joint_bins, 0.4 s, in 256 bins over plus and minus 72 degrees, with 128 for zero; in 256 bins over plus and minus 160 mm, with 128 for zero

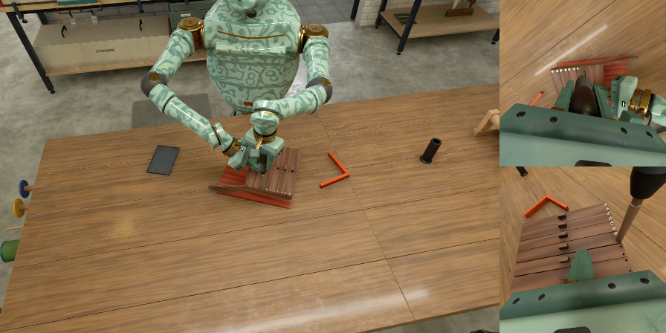R joints 98 19 -105 84 -73 31 -44, 565 77 91, 11 76 -64, 99 -14 0, 0. L joints 100 7 -64 53 124 -139 -113, 639 91 215, 0 0 -100, -47 -88 0, 34. Torso joints 228. Base. Camera 1370 120 1068, -64 -6 -77, -10 99 0

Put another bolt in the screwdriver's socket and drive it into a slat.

128 128 128 128 128 128 129 10 131 128 127 127 132 125 130 0 128 128 128 128
